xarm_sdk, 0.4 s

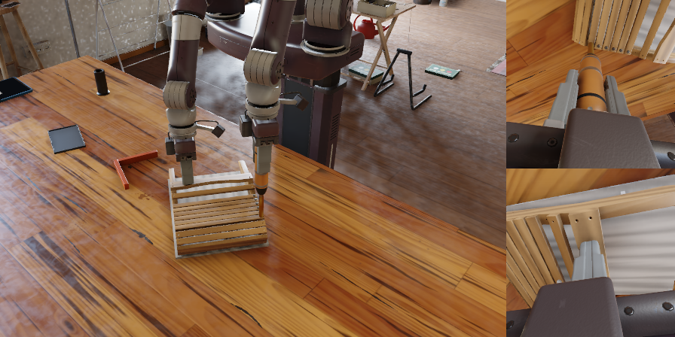R 476 82 93, 9 12 -99, -60 -79 -15, 0. L 439 298 226, 0 -1 -100, -59 -80 1, 30. Base. Camera 1099 860 825, -61 -54 -58, -67 75 0
right.set_servo_cartesian([476.0, 82.5, 92.6, -171.4, -0.1, -37.1])
right.set_gripper_position(0)
left.set_servo_cartesian([438.8, 297.8, 225.7, 179.7, -0.1, -36.4])
left.set_gripper_position(271)
base.move(0.0, 0.0, 0.0)

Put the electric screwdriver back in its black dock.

right.set_servo_cartesian([475.4, 82.2, 89.5, -171.5, 0.0, -37.1])
right.set_gripper_position(4)
left.set_servo_cartesian([439.0, 297.9, 222.3, 179.9, -0.3, -36.4])
left.set_gripper_position(175)
base.move(-0.1, 0.2, 0.0)
